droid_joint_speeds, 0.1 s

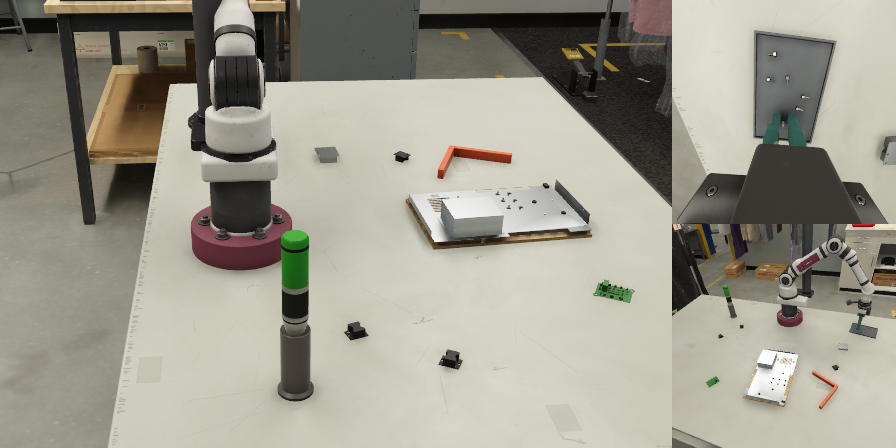R joints -91 47 97 -11 42 -3, -7 429 779, -1 0 -100, 99 -14 -1, 11. Camera 1 -1324 1496, 11 88 -47, 99 -11 2

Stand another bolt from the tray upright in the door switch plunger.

[0.00, 0.03, 0.00, 0.01, -0.03, 0.01, 0.86]
